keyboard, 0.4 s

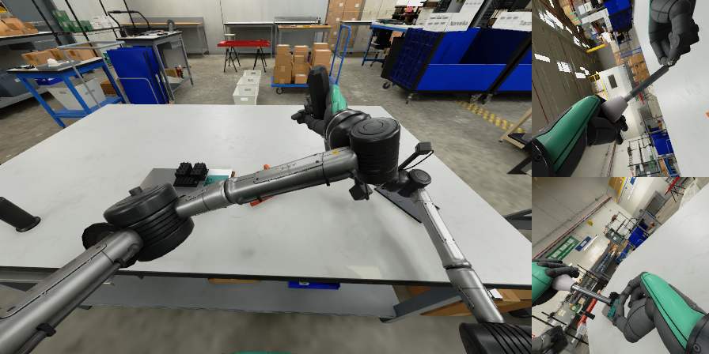R 162 303 363, -95 -7 -31, -31 0 95, 0, tips 18 39 106, 19 51 108, 7 43 69, -10 41 62, -21 40 56. L 75 180 385, -67 29 68, -66 18 -73, 0, tips 16 -63 116, 22 -47 118, 5 -31 116, -9 -36 73, -23 -36 70. Base. Head 2 29. Camera 433, 0 69 73, 100 1 0

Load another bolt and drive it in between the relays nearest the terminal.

R> f1 w1 thumb -1 1 0 index 0 -1 0 middle 0 0 -2 ring 0 1 -2 little 0 1 -2
